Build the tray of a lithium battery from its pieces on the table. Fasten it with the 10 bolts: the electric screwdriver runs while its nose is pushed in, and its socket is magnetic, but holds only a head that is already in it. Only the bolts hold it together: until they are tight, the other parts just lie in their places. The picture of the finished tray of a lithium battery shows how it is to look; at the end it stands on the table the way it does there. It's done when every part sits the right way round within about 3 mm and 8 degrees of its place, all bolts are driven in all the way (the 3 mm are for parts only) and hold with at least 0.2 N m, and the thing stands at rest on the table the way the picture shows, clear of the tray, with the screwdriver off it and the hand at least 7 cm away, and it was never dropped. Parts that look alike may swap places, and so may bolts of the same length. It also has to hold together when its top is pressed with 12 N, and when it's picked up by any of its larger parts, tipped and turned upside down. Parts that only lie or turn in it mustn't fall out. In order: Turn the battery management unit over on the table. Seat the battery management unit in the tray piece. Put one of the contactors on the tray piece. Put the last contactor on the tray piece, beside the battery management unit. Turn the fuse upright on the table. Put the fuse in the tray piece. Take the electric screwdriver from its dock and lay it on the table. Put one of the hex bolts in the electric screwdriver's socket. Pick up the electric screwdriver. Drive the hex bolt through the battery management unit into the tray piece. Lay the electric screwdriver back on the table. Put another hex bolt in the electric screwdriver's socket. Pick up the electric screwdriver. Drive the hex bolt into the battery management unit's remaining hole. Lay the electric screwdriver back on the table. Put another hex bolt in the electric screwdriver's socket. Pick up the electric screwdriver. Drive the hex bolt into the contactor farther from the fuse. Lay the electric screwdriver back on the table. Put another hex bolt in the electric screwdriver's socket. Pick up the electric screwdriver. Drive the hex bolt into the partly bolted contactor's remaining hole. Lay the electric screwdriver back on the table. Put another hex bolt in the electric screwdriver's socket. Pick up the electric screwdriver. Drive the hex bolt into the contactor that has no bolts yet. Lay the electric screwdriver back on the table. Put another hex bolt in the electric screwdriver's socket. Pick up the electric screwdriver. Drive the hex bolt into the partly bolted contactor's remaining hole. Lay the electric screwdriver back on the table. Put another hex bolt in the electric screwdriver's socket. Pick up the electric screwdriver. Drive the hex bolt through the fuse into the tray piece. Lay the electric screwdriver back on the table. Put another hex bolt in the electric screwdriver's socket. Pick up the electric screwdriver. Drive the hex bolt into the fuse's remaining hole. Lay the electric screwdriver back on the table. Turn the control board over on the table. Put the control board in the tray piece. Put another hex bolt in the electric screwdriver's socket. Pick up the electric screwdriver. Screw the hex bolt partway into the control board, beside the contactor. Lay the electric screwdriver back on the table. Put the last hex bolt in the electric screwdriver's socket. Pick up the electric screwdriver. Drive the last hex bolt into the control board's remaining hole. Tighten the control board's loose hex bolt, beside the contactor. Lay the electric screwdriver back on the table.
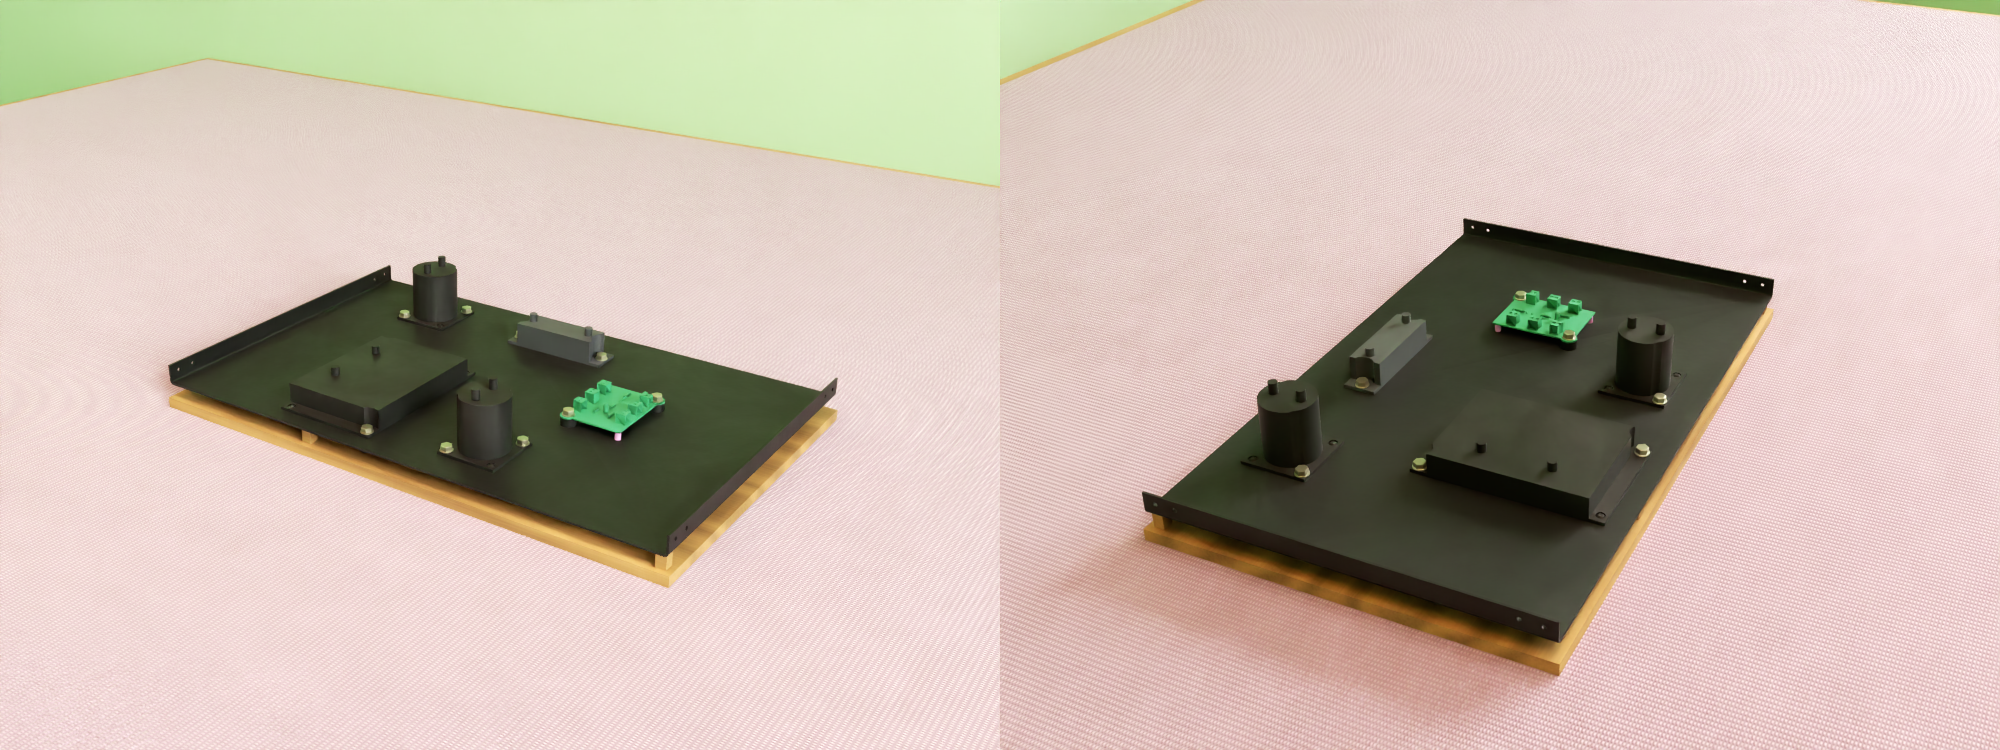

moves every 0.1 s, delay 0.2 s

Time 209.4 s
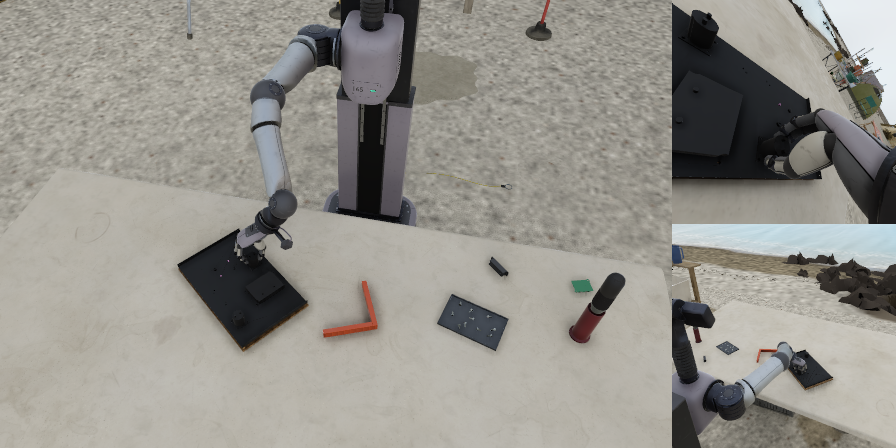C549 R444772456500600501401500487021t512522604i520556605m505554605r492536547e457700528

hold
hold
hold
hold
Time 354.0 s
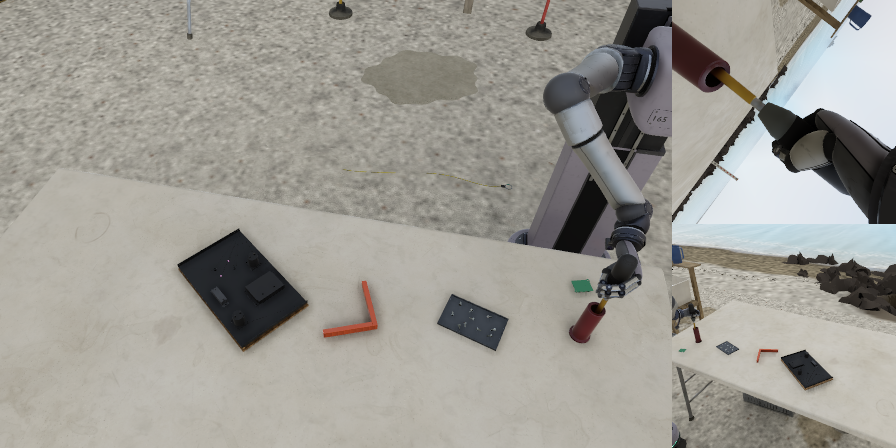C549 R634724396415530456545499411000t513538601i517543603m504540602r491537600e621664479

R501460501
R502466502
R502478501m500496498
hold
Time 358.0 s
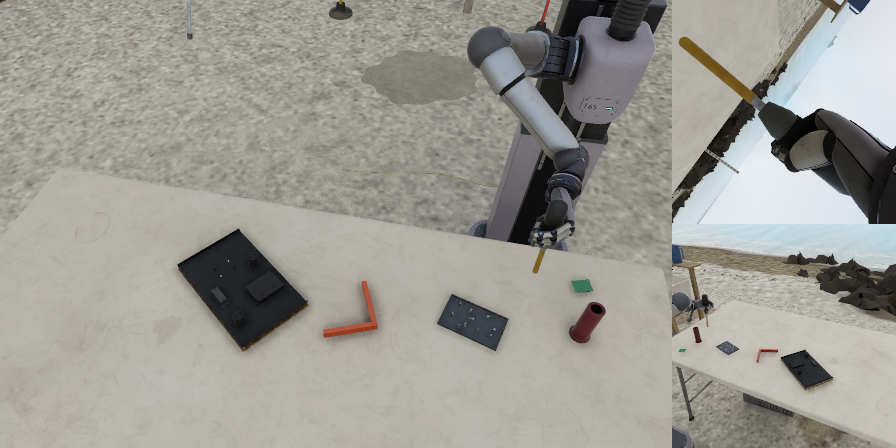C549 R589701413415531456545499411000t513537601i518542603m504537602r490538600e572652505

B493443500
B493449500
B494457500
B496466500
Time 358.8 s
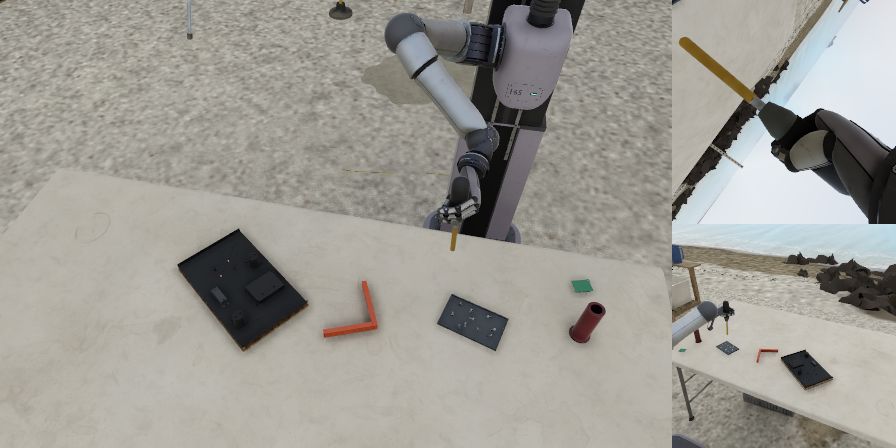C549 R552701427416531456546499411000t513537601i518542603m504537602r490538600e538651518

Rt504522489
hold
hold
hold
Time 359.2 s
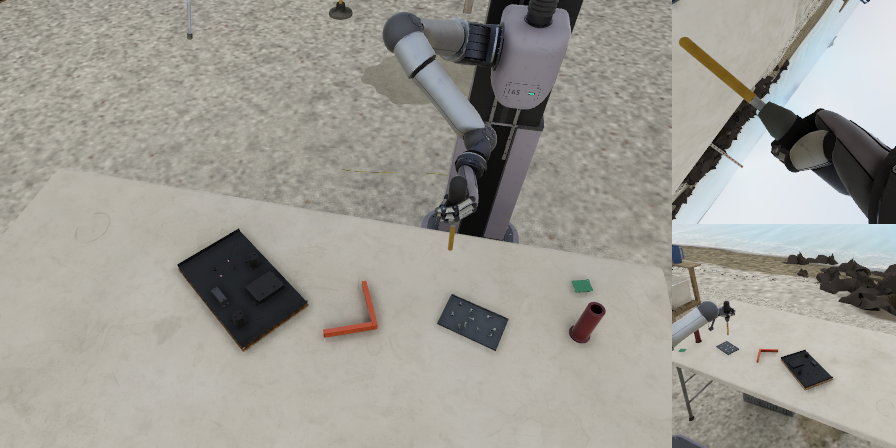C549 R552701427415530456546499411000t513537601i518542603m504537602r490538600e538652518

hold
hold
hold
hold
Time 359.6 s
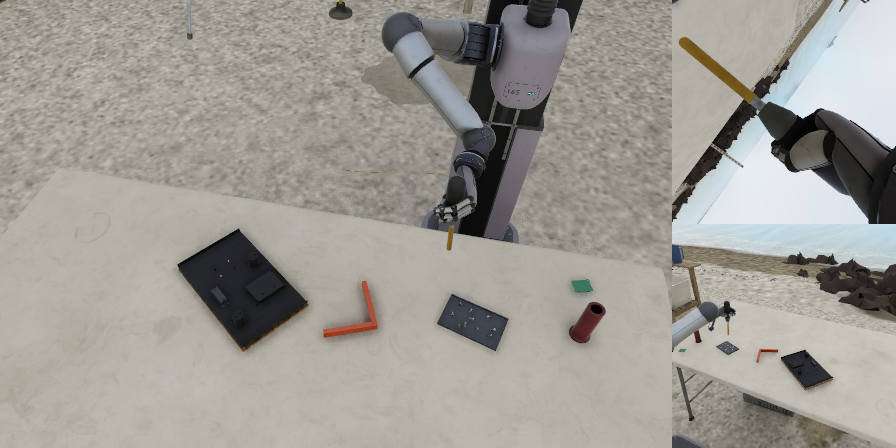C549 R551701427415531456546499411000t513537601i518542603m504537602r490538600e538652518

hold
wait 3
R496499507502505494500i498480488
R484499518506514485500
R473499528509522476500
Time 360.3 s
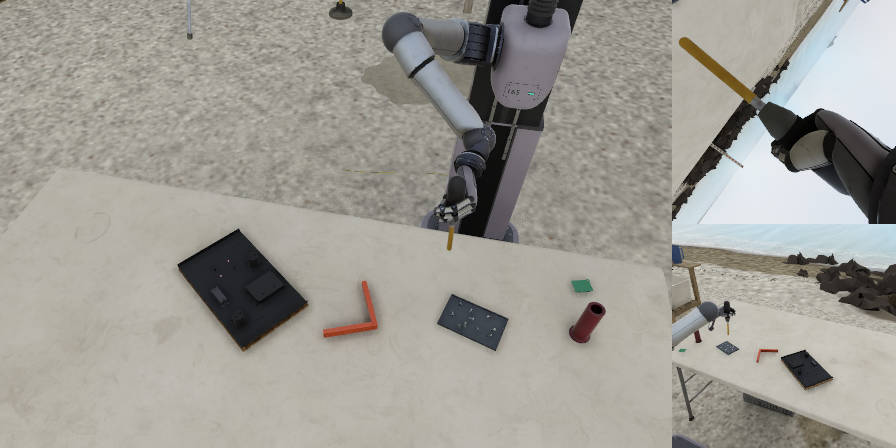C549 R551701427415531456545499411000t513537601i518542603m504537602r490538600e537651519

R466499533510526471500
R464499534508527469500e479505530
R463499533505527468500
R464503531503527468500
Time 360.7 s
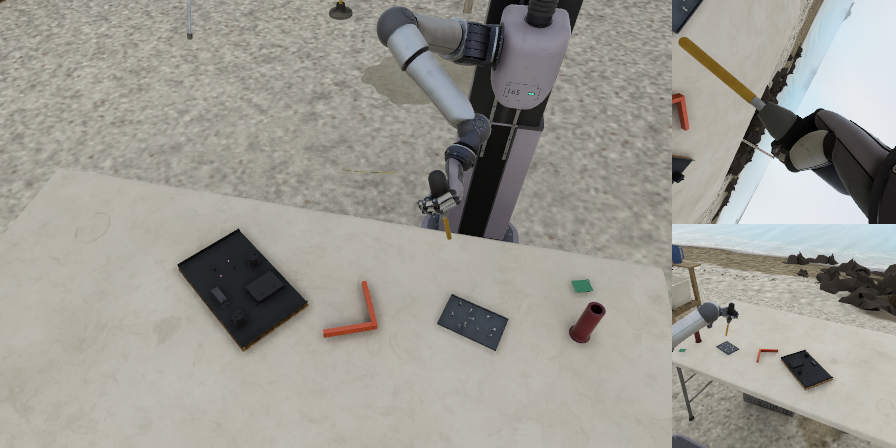C549 R543703435418552477526498403000t513537601i518542603m504537602r490538600e534650524

R467511529500526469500
R472522525498524472500
R477535519496522474500
R481546515495521476500
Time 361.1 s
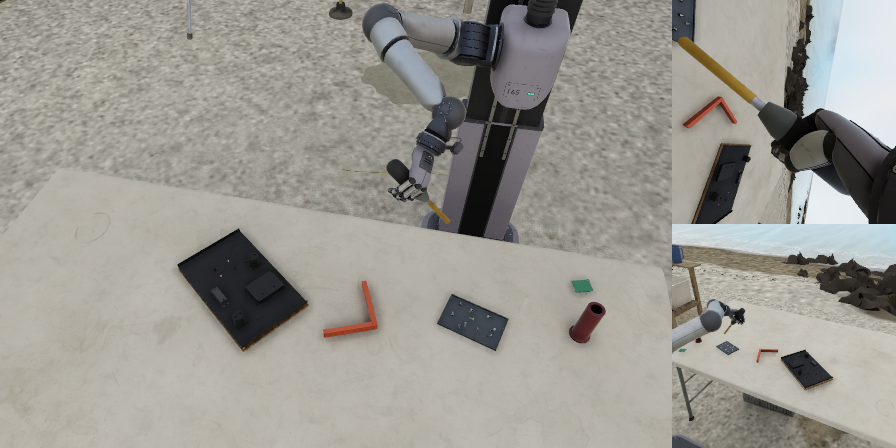C549 R530707448444583505490499401000t513537601i518542603m504537602r490538600e525656536

R483552512494521477500
R485555511492520478500
R486557512491520479500
R486557512490519480500
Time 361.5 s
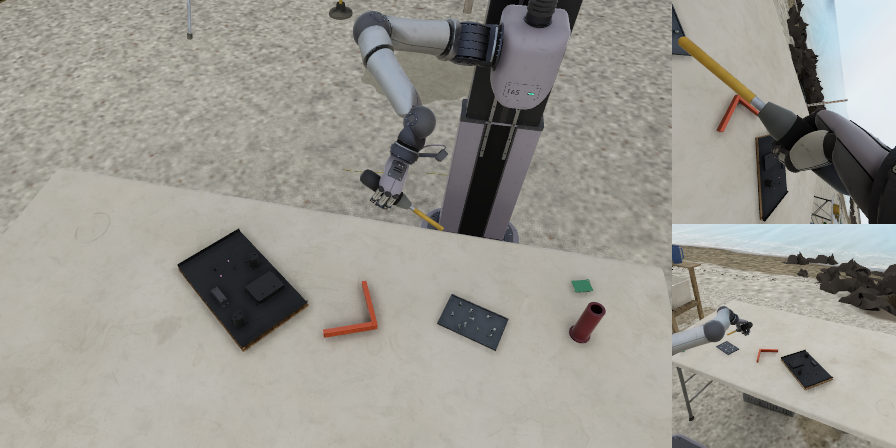C549 R523724454473596510464500407000t513537601i518542603m504537602r490538600e521665541

R486556512489519480500
R489555511489517483500
R494554510489515486500e496525505
R498552509491511490500
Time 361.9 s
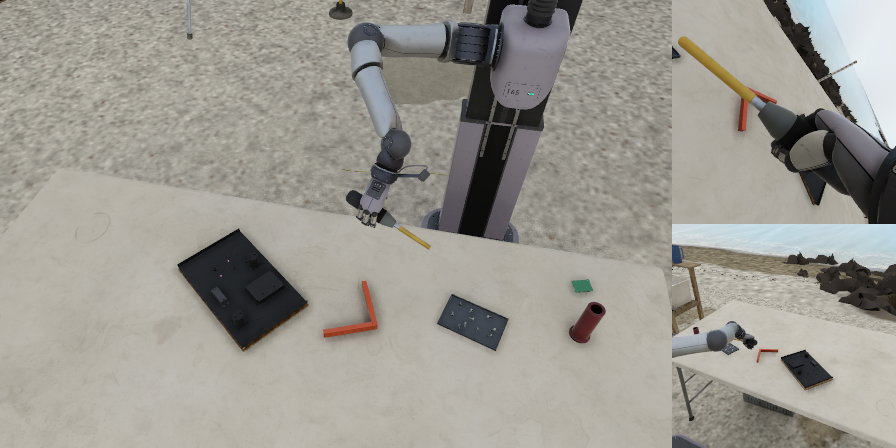C549 R519745457498600502444501417000t513537601i518542603m504537602r490538600e518673544

R499548507494507493500
R499545505497504497500t505521489
R500541503
R501532502
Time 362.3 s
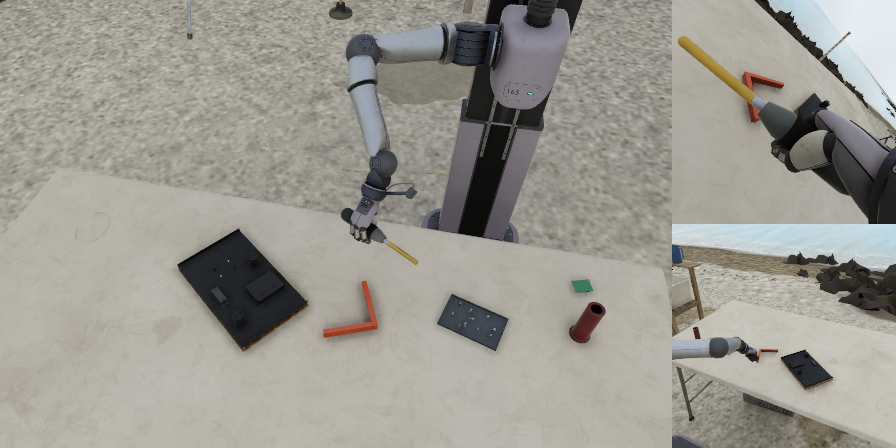C549 R518763460510599492433501426000t513537601i518542603m504537602r490538600e518680542

R501518501
Ri498479488
Rt504521490
hold
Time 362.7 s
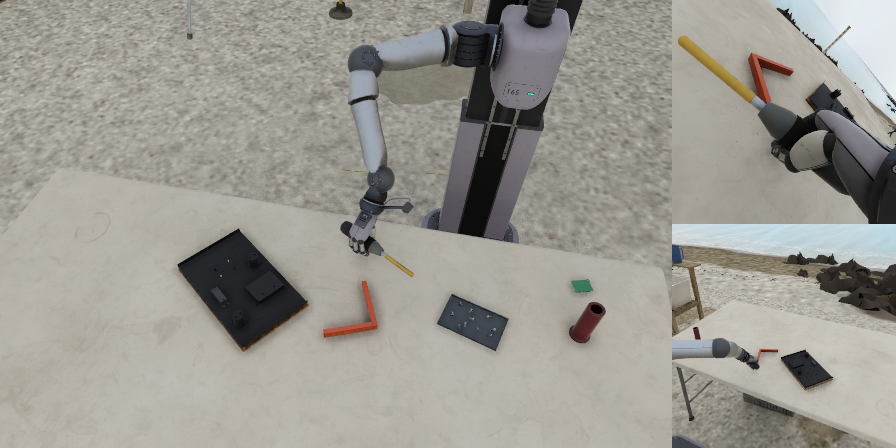C549 R518774460510599492432501426000t513537601i518542603m504537601r490538600e519683538

Ri498479487
Rt505522489
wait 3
R501500500
R501502500
R501504501
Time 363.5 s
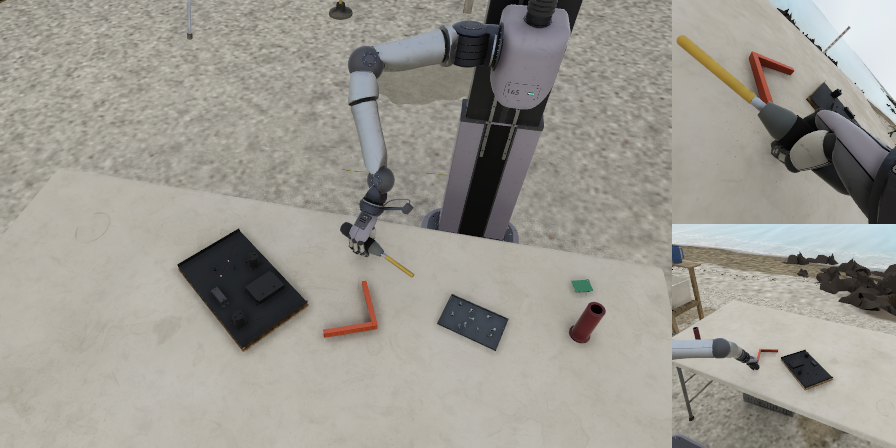C549 R518774460510599492432500426000t513537602i518542603m504537601r490538600e519683538

R501504501
R501505501
R501504501
R501504500
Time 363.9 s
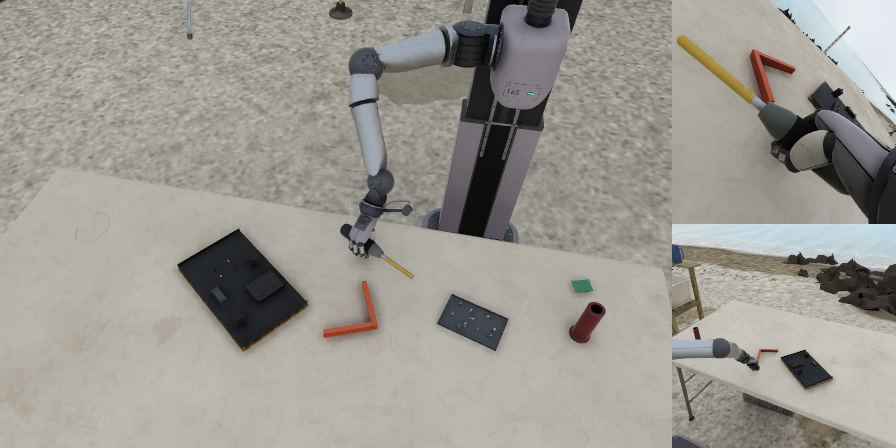C549 R518776460510599492432500426000t513537602i518542603m504537601r490538600e520684537

R501504501
R501505501
R501505501
R501504500
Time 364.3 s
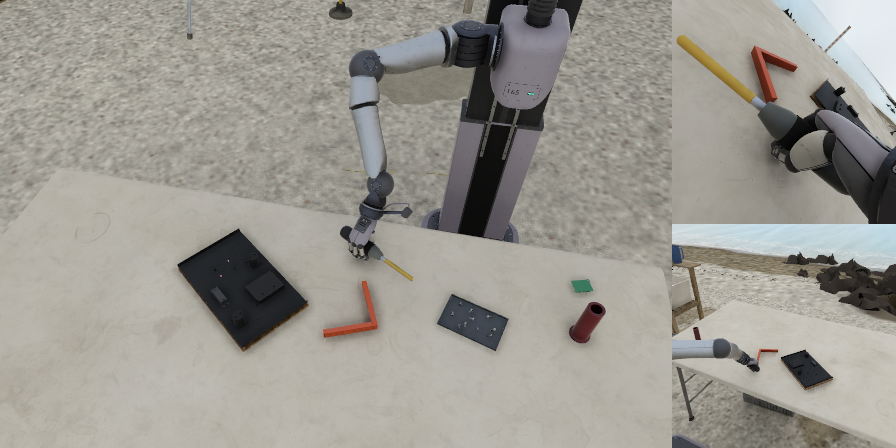C549 R517778460510599491432500426000t513537602i518542603m504537601r490538600e520685536

R501504500
R501498501
hold
hold
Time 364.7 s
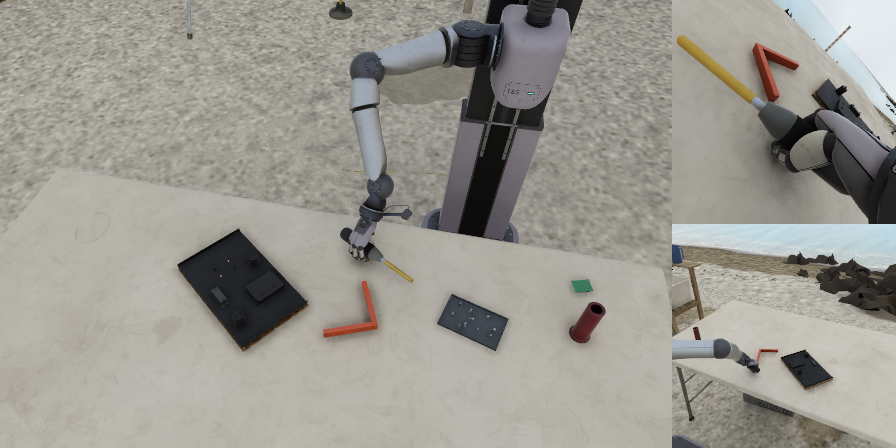C549 R517779460509599491432500426000t513537602i518541603m504537601r490538600e520686535

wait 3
R501498500
R501499500t503515494i499486493m500498499
Rt501504499i500497499m500499500
Rt500499500i500501500m500501500r500501500
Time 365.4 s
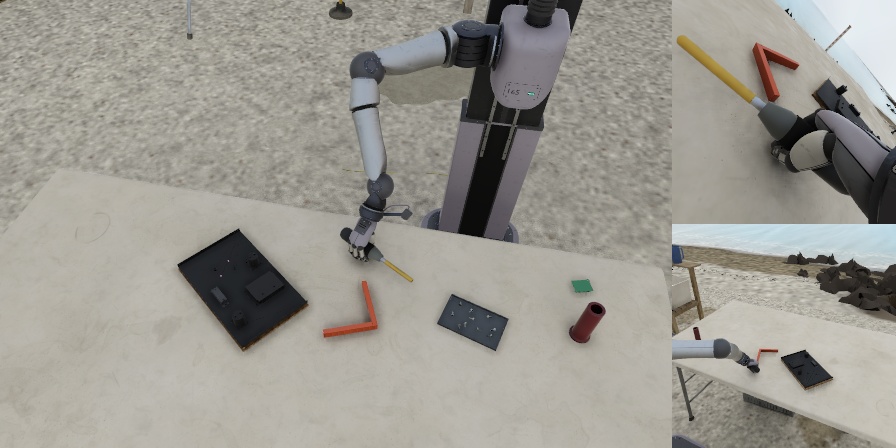C549 R517779460510599492432500426000t513536602i518541603m504537601r490538600e520686536

Rt500498500i501502500m500503500r500503500
Rt500497500i500503500m500504500r499504500
Rr500503500
hold
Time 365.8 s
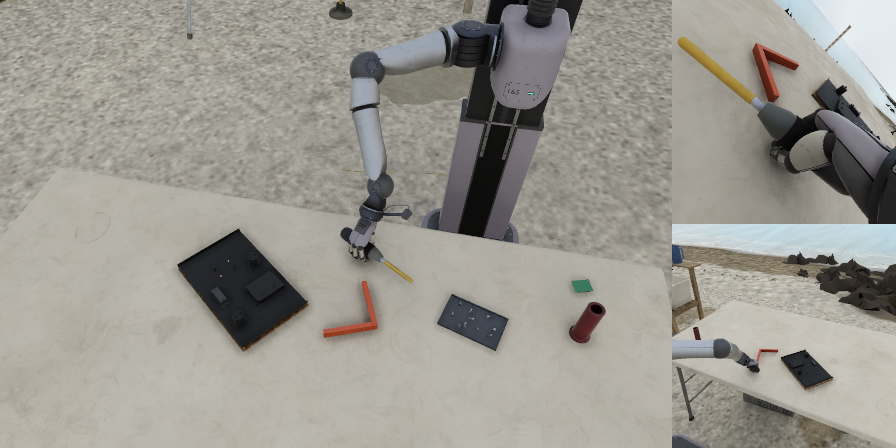C549 R518779460510599491432500426000t513534602i518544603m504539602r490539600e520686536

Rr500501500
Rt499495501i500505501m500509501r499509501
Rt499491502i500508502m500513503r499510501
Rt499489503i500510502m500513503r500511502
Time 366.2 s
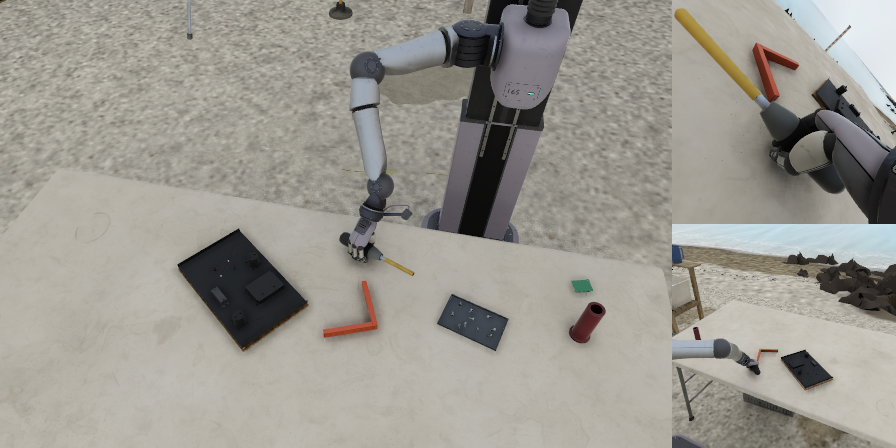C549 R518779460510599491432500426000t513532602i518545603m504541602r490542600e520686536

Rt500490503i500510502m500511504r500512502
Rt500490502i500509501m500511503r501508501
Rt500491501m500510503r501505501
Rt500491500i500502500m500511502r501503501
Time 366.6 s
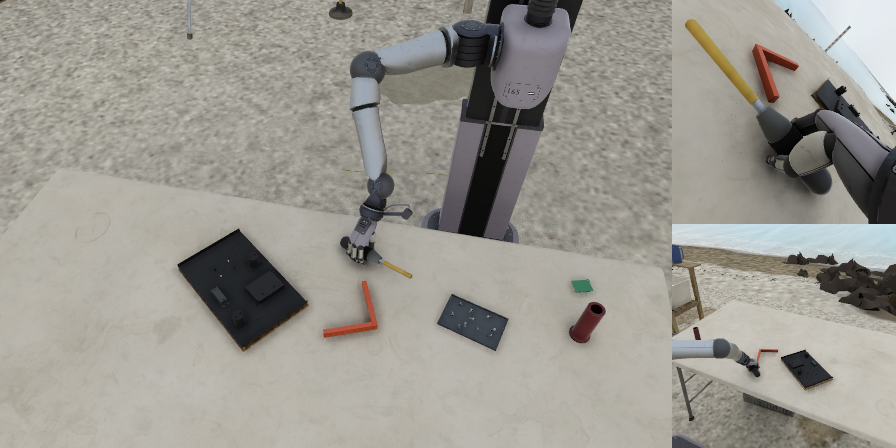C549 R518779460510599491432500426019t512523604i518557605m504552604r489556602e520685536

Ri500498500m499510502r500499500
Rt501495500i500498500m499511502r500501500
Rt501499500m499510502
Rt501499500i500502500m500512502r500504500
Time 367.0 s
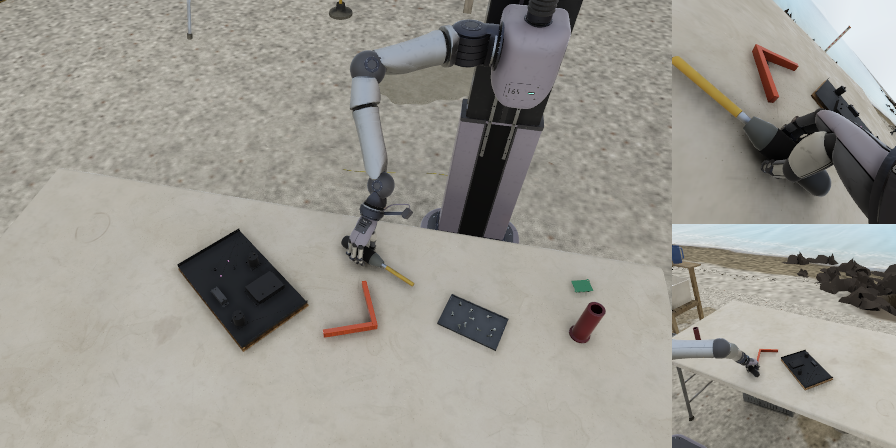C549 R518779460509599491432500426032t512514605i518559606m503558604r490559602e520685536

Rt500504500m500512502r500503500
Rt500502500i500505500m500513502r500504500
Rm500512502
Rt500498499i500506499m500514501r500505500
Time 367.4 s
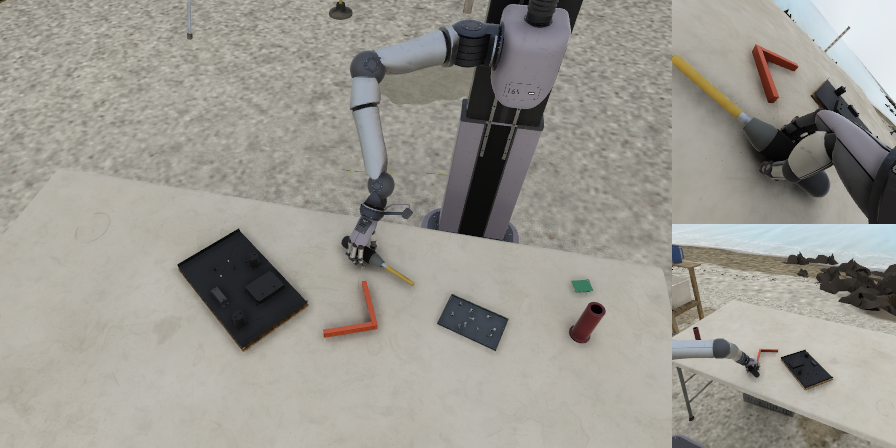C549 R518779460509599491432500426036t513514605i518560606m503563605r490562602e520685536

hold
Rt500498499i500503500
Rt500499500
Rm500505502
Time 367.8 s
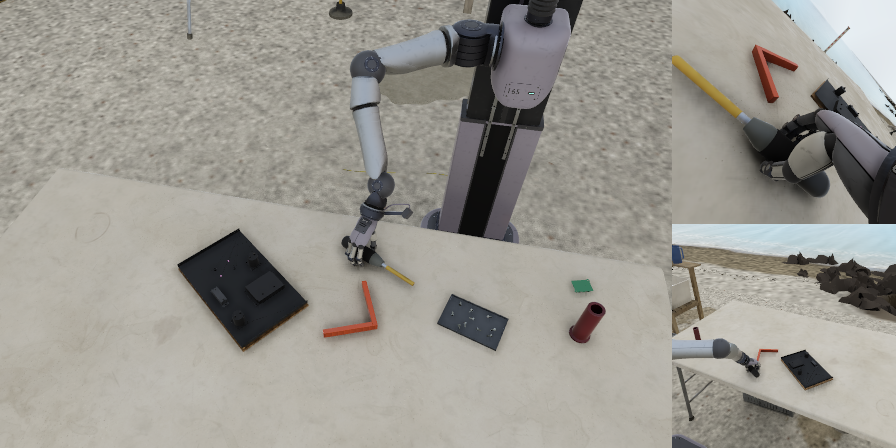C549 R518779460509599491432499426044t513512604i518566605m503571605r490567602e520685536

Rm500504502
Rm500502502
Rm499502502
R500503500m499501502
Rm499500502
Rm500500501
Rt500496500i500504500m500504501r500505500
R500500501t500495500i500505500m500505500
R501495500501500500500i500504500
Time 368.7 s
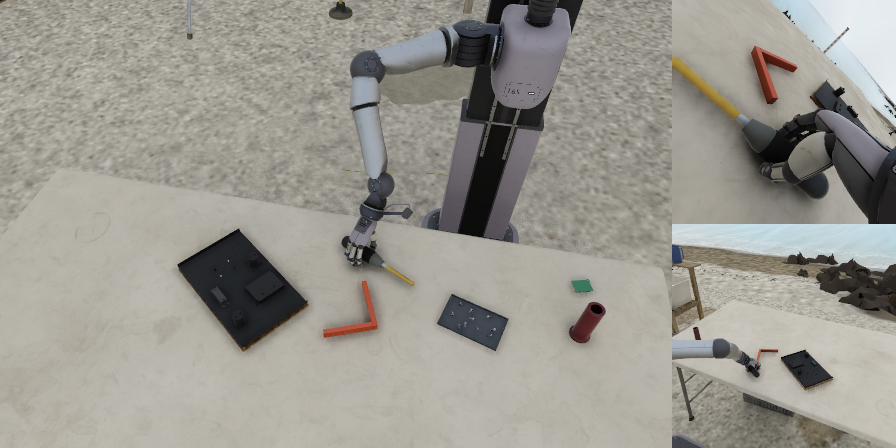C549 R517778460509599491433499426045t513511604i518567605m503570606r490567602e520685536

R501486499503501502500t500494500i500506500m500510500r500506500
R502477498504501504500m500505499
R503468499506502507500m500501499
R504464500508502508500m500497499r500501500
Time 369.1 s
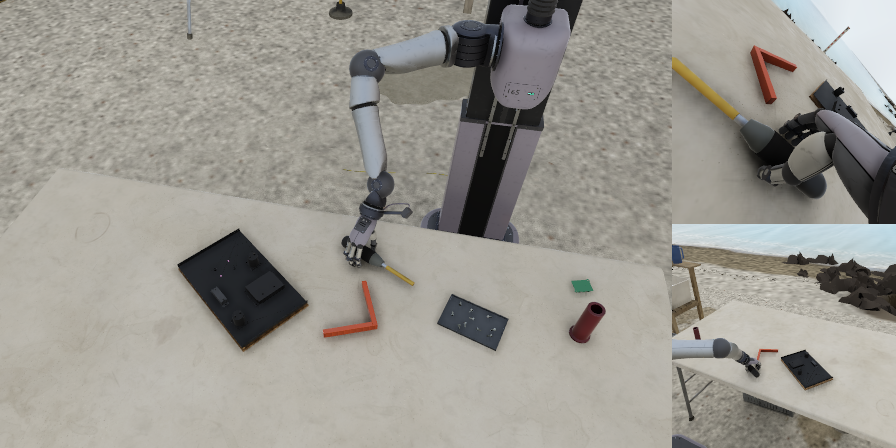C549 R517776460508599493432500427058t512505604i518574606m503578606r490574602e520683536

R503472500507502507500
R502484500
hold
hold
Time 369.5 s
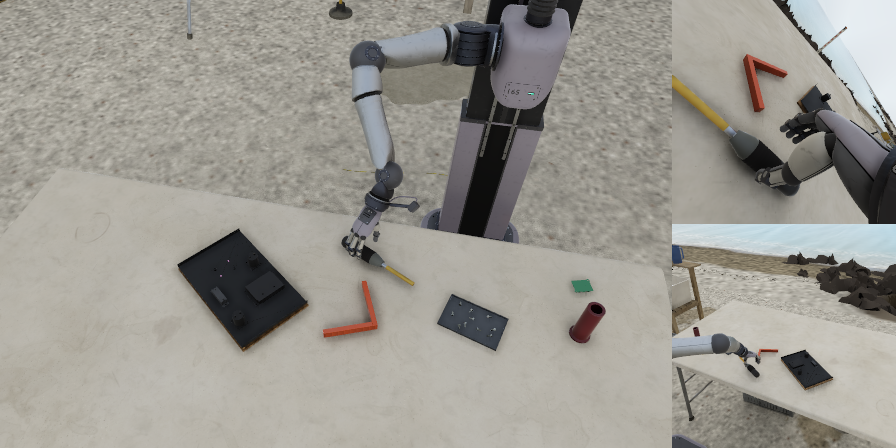C549 R518766460500600499431500428060t513503604i518576605m503576605r490576602e520678536

hold
hold
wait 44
B501500500
B509504501
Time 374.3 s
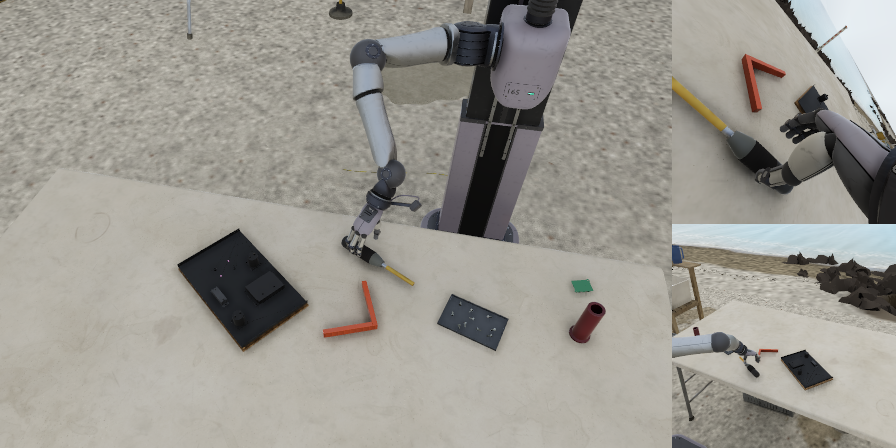C549 R518765460499600501430500428060t513503604i518576605m503576605r490576602e520677536

B521509502
B530512502
B528511502
B517507501
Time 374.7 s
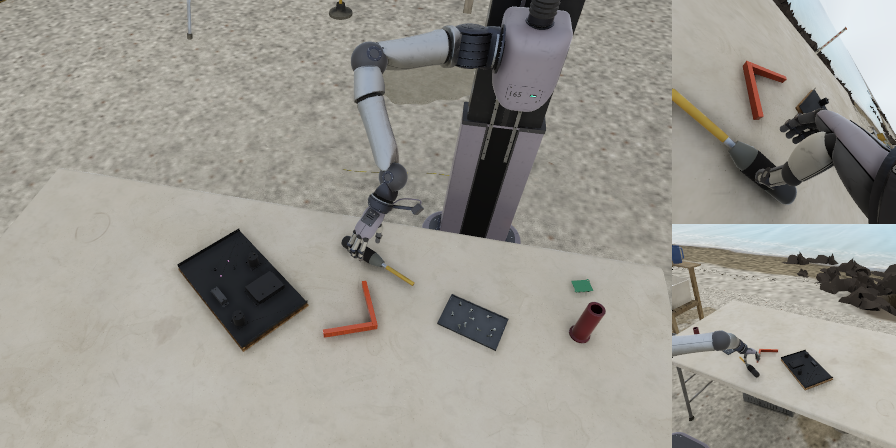C549 R520764452499600501431500428060t513503604i518576605m503576605r490576602e522677527

hold
hold
hold
hold
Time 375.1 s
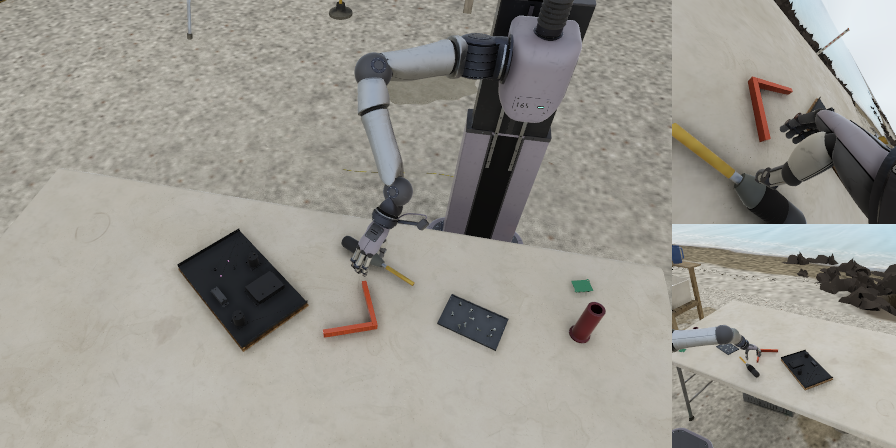C549 R520765447499600501431500428060t513503604i518576605m503576605r490576602e522677523

hold
hold
hold
hold
